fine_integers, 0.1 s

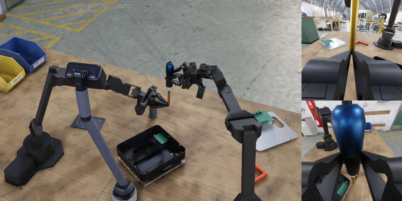R 407 -18 346, -8 94 -32, 100 9 0, 29. L 407 -9 189, 4 -98 -17, -100 -4 -1, 2. Camera -810 -521 1282, 70 34 -63, 42 -91 -2
40735,-1843,34597,-13697,-14953,-9823,2919,40697,-855,18884,13657,-13151,11563,171

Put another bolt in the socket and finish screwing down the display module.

40843,-1692,34745,-13771,-14986,-9771,2432,40775,-827,19026,13629,-13076,11608,0
